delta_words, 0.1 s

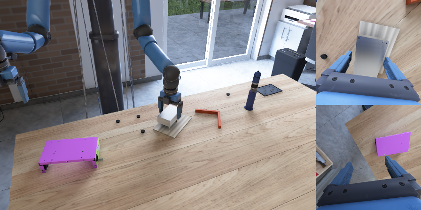R -535 484 738, 0 100 0, 99 0 12, 94. L 64 723 987, 0 100 0, 85 0 -53, 94. Base. Camera 1547, 0 56 83, 100 0 0

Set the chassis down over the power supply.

R right 0 L up 21 tipaway 0 B500500500
